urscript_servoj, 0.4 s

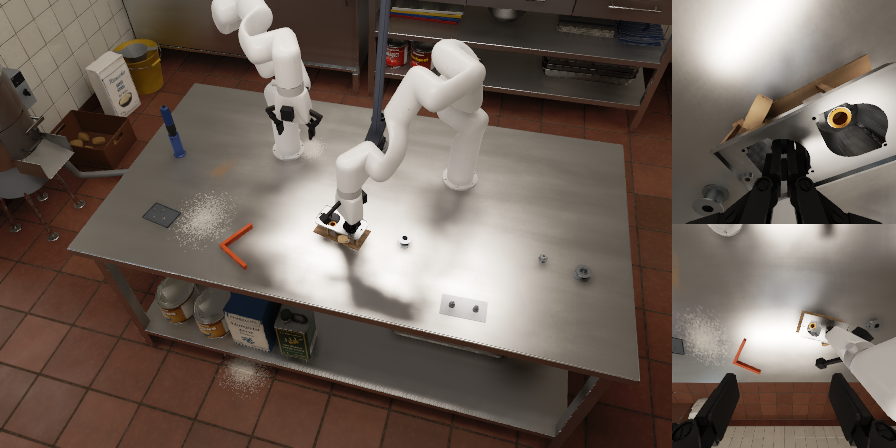R joints 61 -28 -23 119 -11 88 -139, 358 -159 1124, 0 0 -100, 0 100 0, 89. L joints 33 16 9 128 -4 37 3, 417 18 822, 1 0 -100, -66 -75 0, 5. Camera 1519 353 2156, -62 -22 -76, -28 96 -4
servoj([1.0668, -0.4965, -0.4011, 2.0740, -0.1873, 1.5309, -2.4241]) # right
rq_move(0) # right
servoj([0.5700, 0.2743, 0.1485, 2.2260, -0.0726, 0.6402, 0.0541]) # left
rq_move(239) # left

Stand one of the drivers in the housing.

servoj([0.5692, 0.2820, 0.1480, 2.2276, -0.0724, 0.6315, 0.0535]) # left
rq_move(255) # left
